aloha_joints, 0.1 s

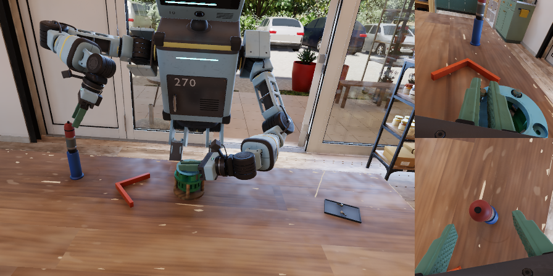R joints 143 67 -125 130 -110 95 -55, 422 -398 231, 22 -45 -87, -90 -43 0, 72. L joints 68 19 -51 68 120 -71 92, 507 -12 122, -25 -94 -23, -96 27 -3, 11. Torso joints 438. Base. Camera 1282 64 609, -90 0 -44, -3 100 5
[1.182, 0.330, -0.897, 1.180, 2.094, -1.244, 1.600, 0.10, 2.493, 1.163, -2.175, 2.264, -1.924, 1.653, -0.952, 0.66, 0.438, 0.000, 0.000, 0.000]

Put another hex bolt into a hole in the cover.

[1.174, 0.335, -0.895, 1.193, 2.091, -1.230, 1.606, 0.00, 2.493, 1.163, -2.175, 2.264, -1.924, 1.653, -0.951, 0.66, 0.438, 0.000, 0.000, 0.000]
